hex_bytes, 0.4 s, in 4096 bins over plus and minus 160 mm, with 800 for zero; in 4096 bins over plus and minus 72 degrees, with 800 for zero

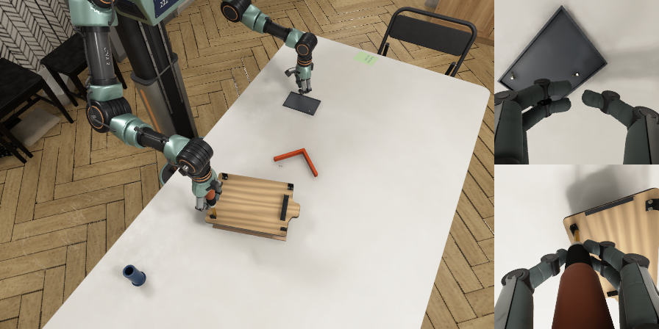R -160 894 468, 2 100 -2, 45 1 89, 18, tips 0 -18 145, 12 16 146, -12 18 146. L 188 1038 1093, 0 100 1, -30 -1 95, 11, tips 0 15 130, 12 -14 131, -12 -14 131. Base. Camera 1088, -4 83 56, 100 5 0

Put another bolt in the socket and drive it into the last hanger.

804803814800800800F89800800800800800800800800800800800800800800800E9A800800800800800800800800800800800800
